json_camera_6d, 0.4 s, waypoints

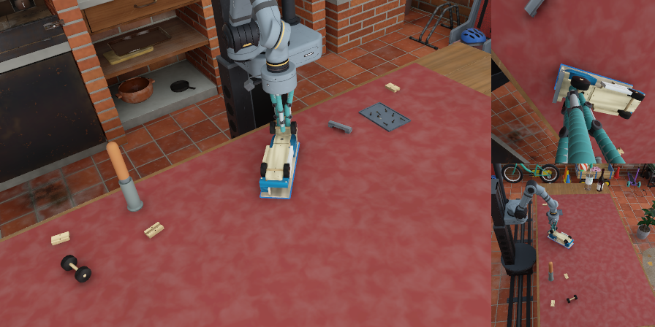R 117 -119 1401, 13 77 63, 75 34 -57, 14. Base. Camera 906, -13 -77 -63
{"arm": {"position": [0.117, -0.119, 1.401], "rotation": [0.653, -0.542, 0.528, 0.746, 0.342, -0.572], "gripper": 0.014}, "base": [0.000, 0.000, 0.000]}

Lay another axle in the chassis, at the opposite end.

{"arm": {"position": [0.114, -0.117, 1.402], "rotation": [0.659, -0.538, 0.526, 0.742, 0.351, -0.571], "gripper": 0.010}, "base": [0.000, 0.000, 0.000]}
